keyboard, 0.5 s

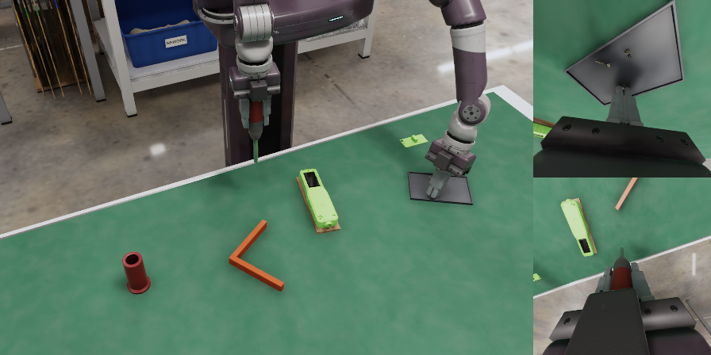R -18 688 893, 0 100 1, -97 1 -24, 32. L 415 903 893, -21 96 -20, 69 0 -73, 2. Base. Camera 1682, 1 69 72, 100 -1 0

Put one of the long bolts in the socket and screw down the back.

R> x10 L> a1 r34
